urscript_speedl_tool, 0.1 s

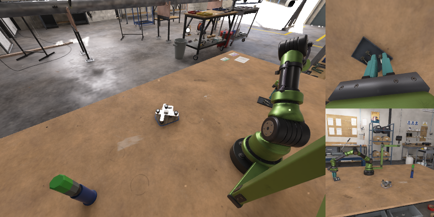R 722 510 618, 0 100 0, 98 0 19, 17. Camera 550, 0 70 71, 100 0 0

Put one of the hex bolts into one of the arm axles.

speedl(in_tool([0.007, 0.001, 0.042, 0.00, 0.00, 0.00]), a=5)
rq_move(208)
